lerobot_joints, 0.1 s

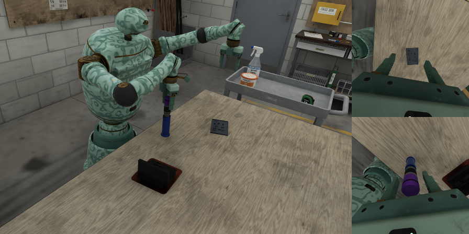R joints 103 23 -77 114 140 -128 78, 426 -55 181, -1 0 -100, 86 -51 -1, 62. L joints 126 47 -89 79 157 -141 4, 564 321 310, 0 0 -100, 100 9 0, 76. Torso joints 210. Base. Camera 1035 -1034 784, -43 75 -50, 84 53 9
{"right_j1.pos": 103.0, "right_j2.pos": 22.8, "right_j3.pos": -76.6, "right_j4.pos": 114.2, "right_j5.pos": 140.3, "right_j6.pos": -128.1, "right_j7.pos": 78.0, "right_grip.pos": 57, "left_j1.pos": 126.4, "left_j2.pos": 46.8, "left_j3.pos": -89.1, "left_j4.pos": 78.9, "left_j5.pos": 157.0, "left_j6.pos": -141.1, "left_j7.pos": 4.4, "left_grip.pos": 69, "t1.pos": 210.0, "forward.pos": 0.0, "left.pos": 0.0, "turn_left.pos": 0.0}

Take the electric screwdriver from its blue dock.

{"right_j1.pos": 100.3, "right_j2.pos": 23.1, "right_j3.pos": -76.7, "right_j4.pos": 114.9, "right_j5.pos": 137.5, "right_j6.pos": -127.9, "right_j7.pos": 77.8, "right_grip.pos": 57, "left_j1.pos": 126.1, "left_j2.pos": 46.8, "left_j3.pos": -89.0, "left_j4.pos": 78.9, "left_j5.pos": 156.8, "left_j6.pos": -141.0, "left_j7.pos": 4.3, "left_grip.pos": 69, "t1.pos": 211.1, "forward.pos": 0.0, "left.pos": 0.0, "turn_left.pos": 0.0}
